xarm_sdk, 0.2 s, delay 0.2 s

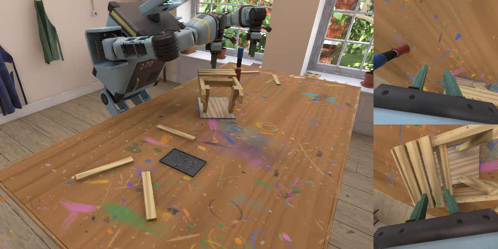R 441 93 225, -10 14 -99, 58 -80 -17, 38. L 519 399 231, 0 0 -100, 59 -81 0, 38. Base. Camera 1023 -962 563, -50 71 -50, 81 58 2
right.set_servo_cartesian([441.4, 93.4, 225.1, -170.4, -0.2, 36.2])
right.set_gripper_position(293)
left.set_servo_cartesian([518.8, 399.4, 231.4, -180.0, 0.0, 36.1])
left.set_gripper_position(290)
base.move(0.0, 0.0, 0.0)

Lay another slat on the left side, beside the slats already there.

right.set_servo_cartesian([440.0, 33.7, 227.8, -171.2, 0.2, 33.0])
right.set_gripper_position(402)
left.set_servo_cartesian([518.8, 399.3, 231.5, -180.0, 0.0, 36.1])
